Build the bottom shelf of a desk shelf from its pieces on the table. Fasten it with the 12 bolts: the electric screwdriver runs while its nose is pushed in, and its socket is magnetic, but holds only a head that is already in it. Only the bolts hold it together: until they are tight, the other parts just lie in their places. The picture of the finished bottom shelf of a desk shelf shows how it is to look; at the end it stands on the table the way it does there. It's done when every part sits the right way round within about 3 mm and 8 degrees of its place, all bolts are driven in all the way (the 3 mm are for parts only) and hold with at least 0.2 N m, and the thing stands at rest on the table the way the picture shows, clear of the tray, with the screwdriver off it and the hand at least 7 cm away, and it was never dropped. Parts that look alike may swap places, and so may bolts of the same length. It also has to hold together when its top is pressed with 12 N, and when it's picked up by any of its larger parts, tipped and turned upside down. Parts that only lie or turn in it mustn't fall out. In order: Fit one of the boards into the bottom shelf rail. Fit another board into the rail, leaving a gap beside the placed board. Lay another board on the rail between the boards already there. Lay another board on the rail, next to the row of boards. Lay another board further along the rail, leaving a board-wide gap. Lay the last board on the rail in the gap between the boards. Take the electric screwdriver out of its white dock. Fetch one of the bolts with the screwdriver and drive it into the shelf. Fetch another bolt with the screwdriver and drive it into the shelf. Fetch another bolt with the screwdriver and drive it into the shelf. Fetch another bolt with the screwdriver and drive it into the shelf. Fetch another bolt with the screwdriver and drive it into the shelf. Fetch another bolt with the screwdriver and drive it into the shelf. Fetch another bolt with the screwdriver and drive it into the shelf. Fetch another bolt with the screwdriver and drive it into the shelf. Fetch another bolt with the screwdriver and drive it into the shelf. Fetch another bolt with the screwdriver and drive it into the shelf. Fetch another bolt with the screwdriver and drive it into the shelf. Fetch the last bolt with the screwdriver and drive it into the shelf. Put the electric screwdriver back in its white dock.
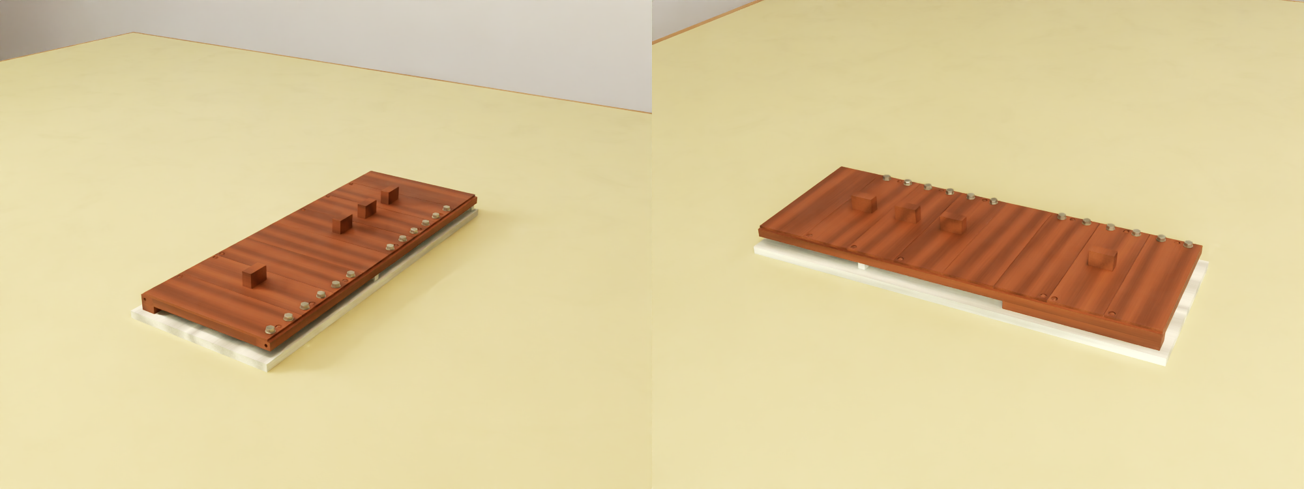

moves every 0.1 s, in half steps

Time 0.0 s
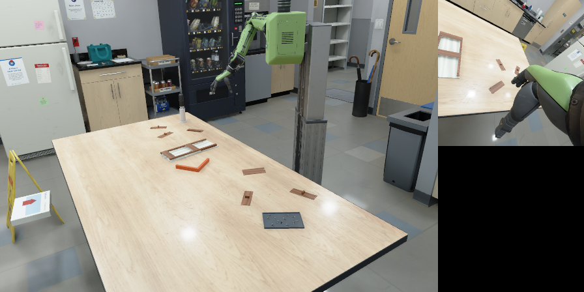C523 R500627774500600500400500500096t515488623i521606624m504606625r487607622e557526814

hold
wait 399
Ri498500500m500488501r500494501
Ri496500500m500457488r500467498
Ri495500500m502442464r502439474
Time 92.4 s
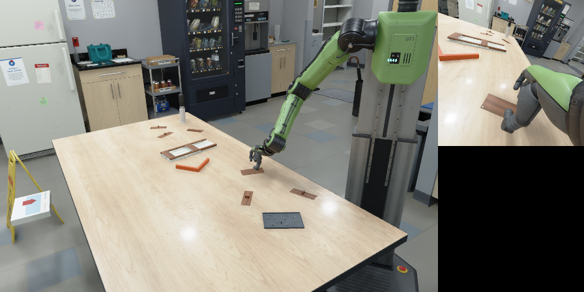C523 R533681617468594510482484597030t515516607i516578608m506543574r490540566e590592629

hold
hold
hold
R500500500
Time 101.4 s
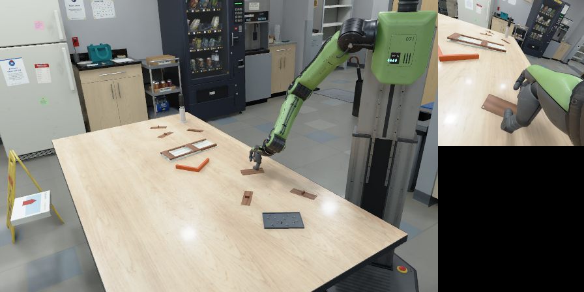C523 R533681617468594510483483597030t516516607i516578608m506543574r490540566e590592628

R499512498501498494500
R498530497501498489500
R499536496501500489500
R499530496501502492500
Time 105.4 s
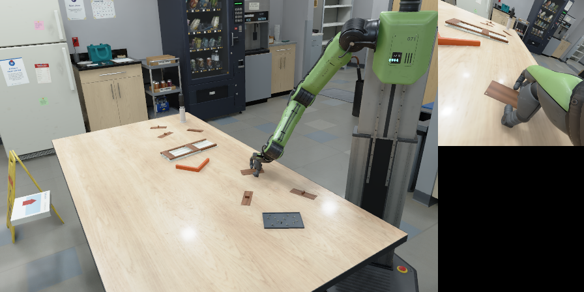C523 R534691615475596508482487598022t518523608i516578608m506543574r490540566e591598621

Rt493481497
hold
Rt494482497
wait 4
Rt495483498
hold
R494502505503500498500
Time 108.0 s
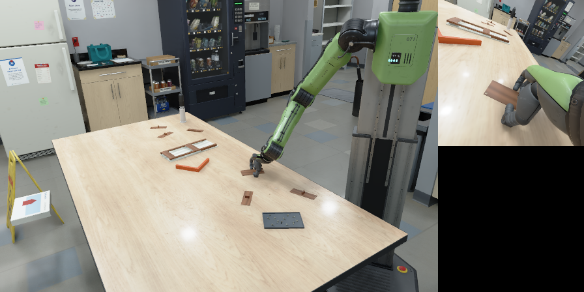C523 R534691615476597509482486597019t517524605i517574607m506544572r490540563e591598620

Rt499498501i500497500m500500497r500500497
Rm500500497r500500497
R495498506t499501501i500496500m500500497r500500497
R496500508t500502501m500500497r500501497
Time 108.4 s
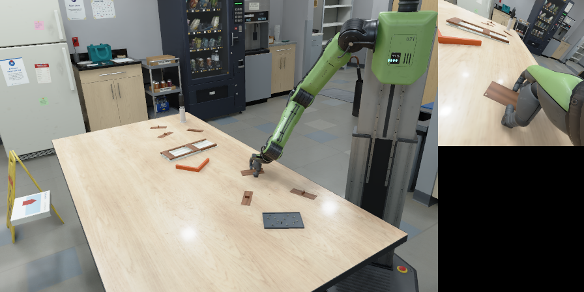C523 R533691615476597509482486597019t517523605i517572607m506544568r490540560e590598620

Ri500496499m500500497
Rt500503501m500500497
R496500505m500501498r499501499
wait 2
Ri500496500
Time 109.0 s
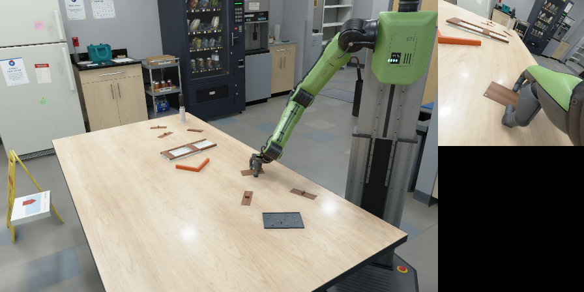C523 R533691615476597510482486597019t517524605i517571608m506545565r489542558e590598620

hold
hold
Rt500503500
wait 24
Rt501503500
hold
hold
hold
hold
hold
hold
hold
hold
hold
hold
hold
hold
Rm500500501
R498500504
R497500502
R498500501i500497499
R497498500t500502500r500500501
R499498498i500498499
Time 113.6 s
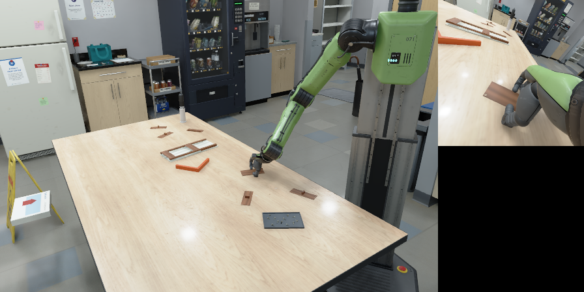C523 R533691615476597510482485597019t517524606i517570608m506545566r489542558e590598620

R498498497m500500501
R499498496i500499500r501499501
R500496497m500499502r501499502
R502496499m500499503r500499503
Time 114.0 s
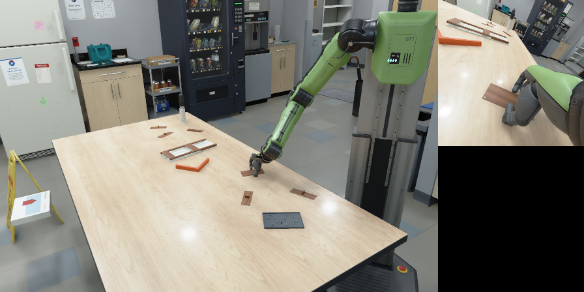C523 R533690615476597510482485597015t517526605i517568607m506544567r490541559e590598620

R500496500t500498501i500502501m500500506r500499506
R500496500m500500506r500499506
R500500500
Rm500500502
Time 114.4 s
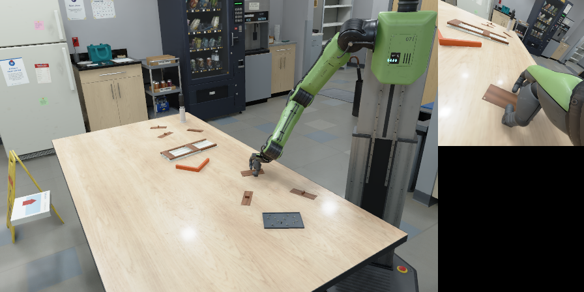C523 R533690615476596510482485597018t517524606i517570608m506544573r490540566e590598621

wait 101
Rt500499500
R500496500t499494500i499505499
R502488499500498503500
R501478502498498507500
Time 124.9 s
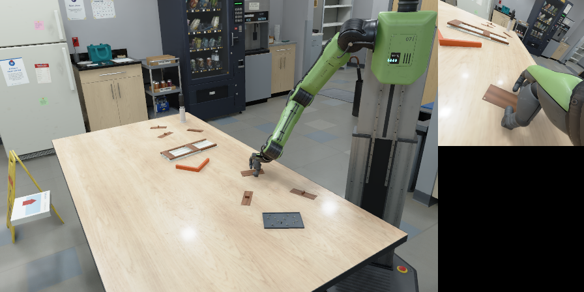C523 R533689614475596510482485597024t516520606i516574607m506544574r490540566e590597621

R501474502493496511500
R500474500492494509500
R500476500495496506500
R500482500498498504500
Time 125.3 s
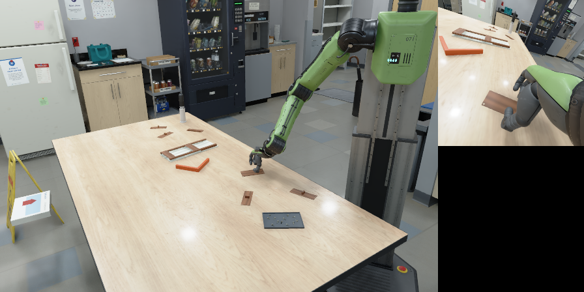C523 R533684614469595505480488597026t516518606i516575607m506544574r490540566e590593628

hold
hold
hold
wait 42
R502504499
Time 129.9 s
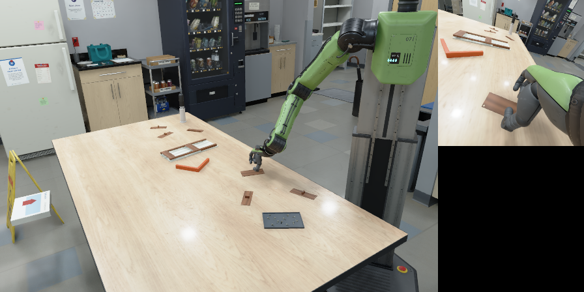C523 R533683614468595505479488597026t516518606i516575607m506544574r490540566e590592629

R500518497501500494500
R499528496503498490500
R498528497501498492500
R500524497501500494500
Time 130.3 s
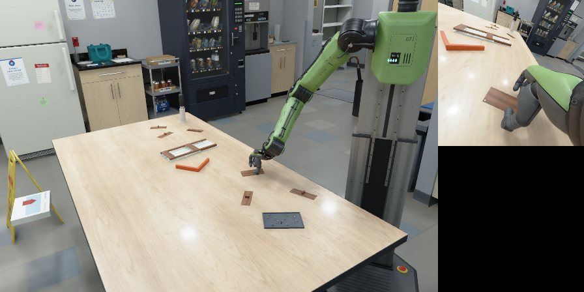C523 R533687614473596505478488597026t516518606i516575607m506544574r490540566e590595625

R502518499502502496500
R500510500500502497500
R500506500
R500504500
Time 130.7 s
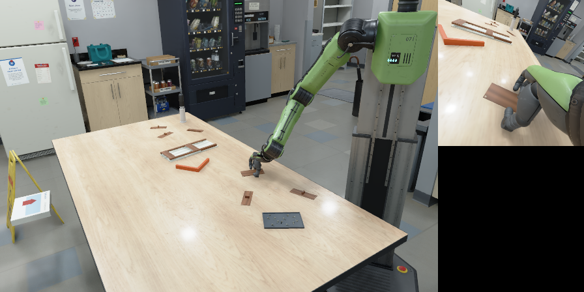C523 R533690614475597506479488597026t516518606i516575607m506544574r490540566e591597622

R500504500
hold
hold
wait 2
R500500500502500499500
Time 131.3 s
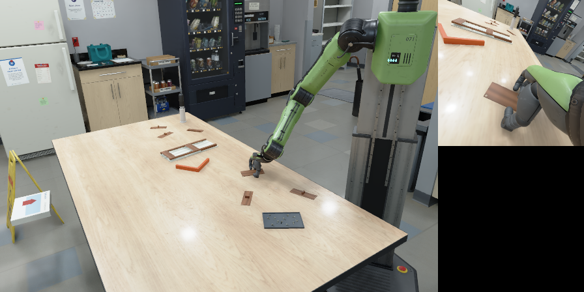C523 R533691614475597506479489597026t516519606i516575607m506544574r490540566e591597622

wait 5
Rt500499500i500499500
Rt500502500i500497500m500500498r500500498
Rt500503499i501496499m500500497r500500497
Rt500503500m500500497r500500497
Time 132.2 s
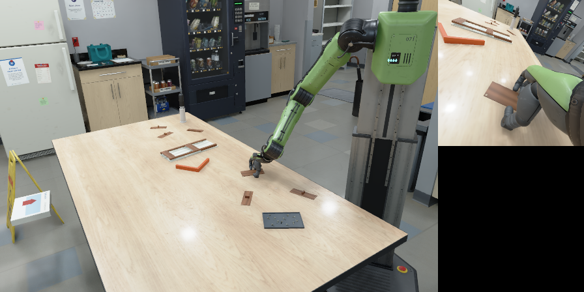C523 R533691613476597506479489597023t517521606i517573607m506544572r490540564e591597622

Rt500503500i500497500m500500497r500500497
Ri500498500m500500497r500500497
Rt500504500i500497500m500500497r500500497
Rm500500497r500500497
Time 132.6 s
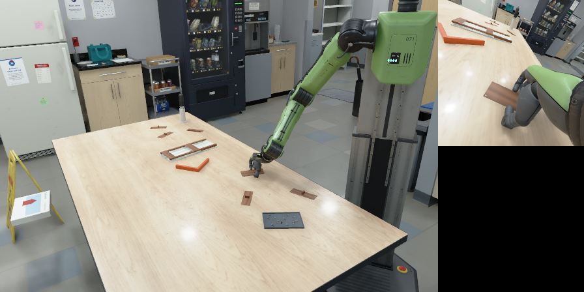C523 R533691614476597506479488597020t516522606i517571607m506544569r490540561e591597622

R500502500i500497499m500500497r500501498
Rt501504499m500500497r500501498
Rm500501498r500501499
Rr500501499
Rt500504499r500501499
R498500501
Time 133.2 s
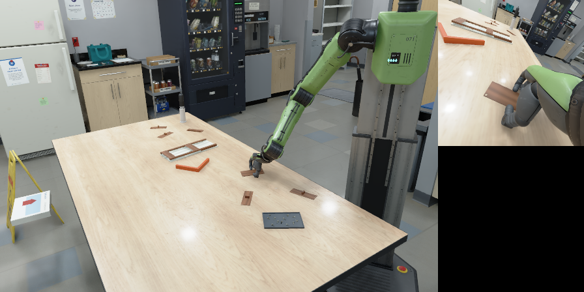C523 R533691614476597506479488597020t517523606i517571607m506545565r490542557e591597621

hold
hold
hold
hold
hold
hold
hold
hold
hold
hold
hold
hold
hold
hold
hold
hold
hold
hold
hold
hold
hold
hold
hold
Ri500497500
hold
hold
hold
hold
hold
hold
Ri501496499
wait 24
R500502500498500501500
R501502502497500502500
R501502502495500504500i500497500
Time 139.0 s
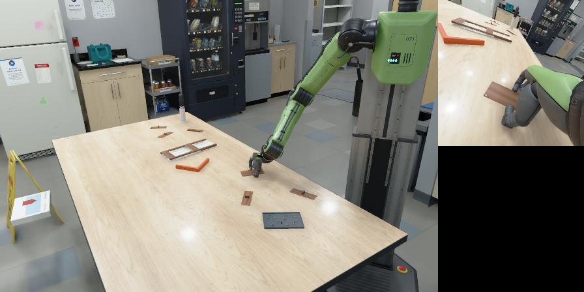C523 R533691614475597505479489597020t517523606i517571607m506545565r490542557e591597622

R498502501495498504500
R498502501494498502500
hold
R498502501497500502500
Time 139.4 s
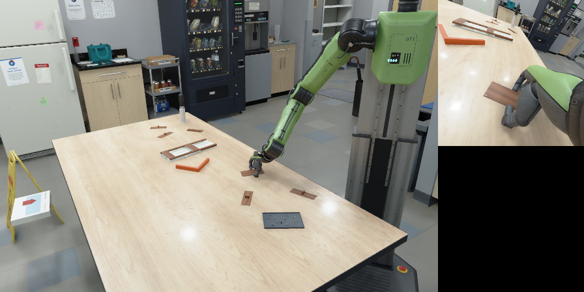C523 R533691614473596502478492597020t517523606i517571608m506545565r490542557e591596623

hold
hold
hold
hold
hold
Ri501496499
hold
hold
Ri500496499
hold
hold
hold
hold
hold
hold
hold
hold
hold
hold
hold
hold
hold
hold
hold
hold
R498500501
hold
Rt499503500
hold
hold
hold
hold
hold
hold
hold
hold
hold
hold
hold
hold
Ri501495498
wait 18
R498498501
hold
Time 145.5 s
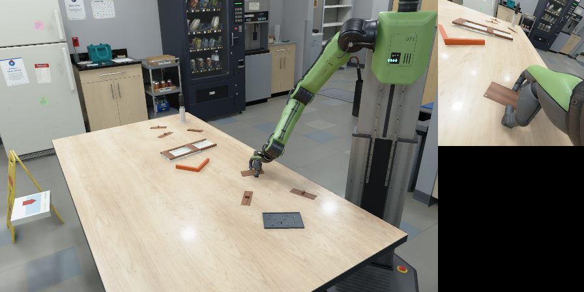C523 R533691614472596501478493597020t517523606i517571607m506545565r490542557e591596624

R498496501
hold
R498494501
Ri500497500
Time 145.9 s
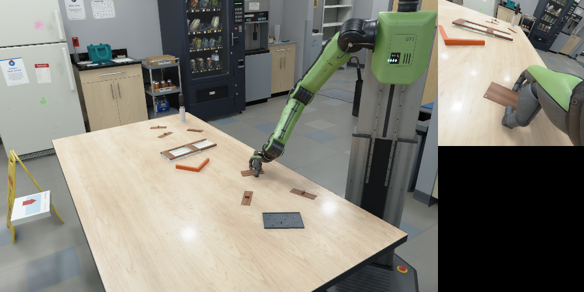C523 R533691614472596501478493597020t516522607i517570607m506545565r490542557e591596624

R500494500
R500494500498500501500
R500494500
R500494500i501497499
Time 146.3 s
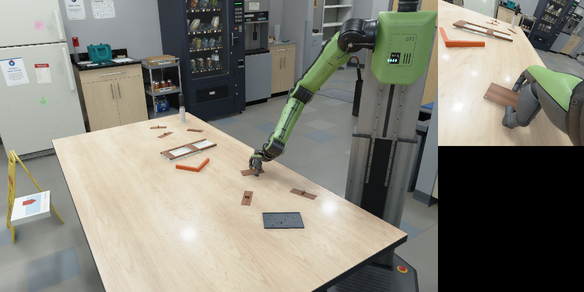C523 R533690614471596501478493597020t516522607i517570607m506545565r490542557e591595625

R500494500500500500500
hold
R500500500500500500500
R500500500
Ri500497499
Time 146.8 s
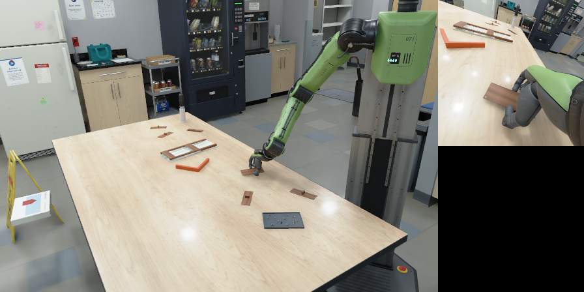C523 R533689614471596501478493597020t516522607i517570607m506545565r490542557e591595626

hold
hold
Rt501504498
hold
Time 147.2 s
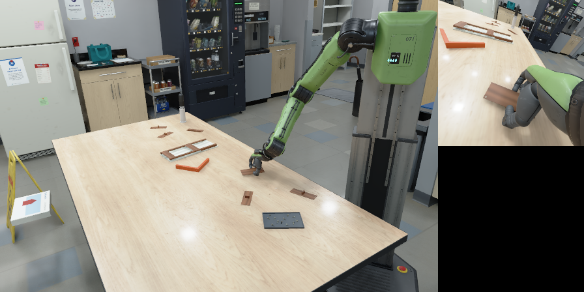C523 R533689614471596501478493597020t516523607i517570607m506545565r490542557e591595626

hold
hold
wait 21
Ri500497500
hold
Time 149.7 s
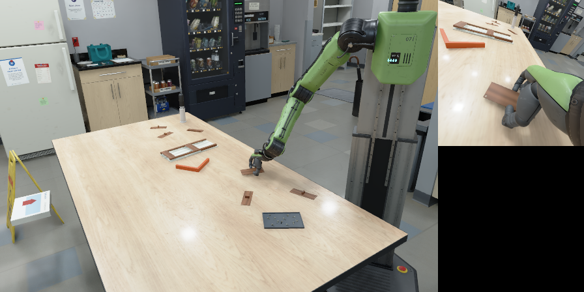C523 R533689614471596501478493597020t516523607i517571607m506545565r490542557e591595626

hold
hold
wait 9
Ri501496499
hold
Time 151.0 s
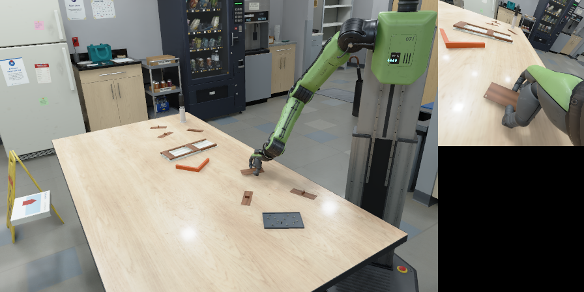C523 R533689614471596501478493597020t516523606i517571608m506545565r490542557e591595626

hold
hold
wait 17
Rt501504499
hold
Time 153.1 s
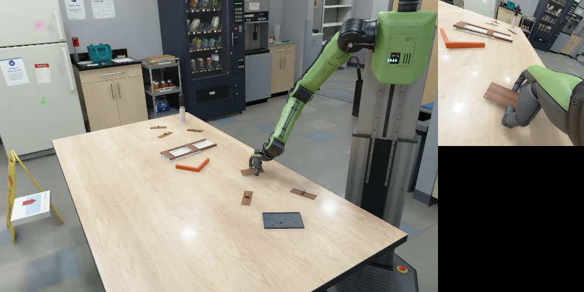C523 R533689614471596501478493597020t517523606i517571608m506545565r490542557e591595626

hold
hold
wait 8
Ri500496498
hold
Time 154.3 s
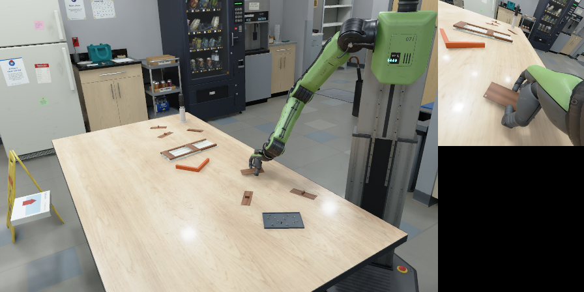C523 R533689614471596501478493597020t517523607i517571607m506545565r490542557e591595626

hold
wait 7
Ri500497500
hold
hold
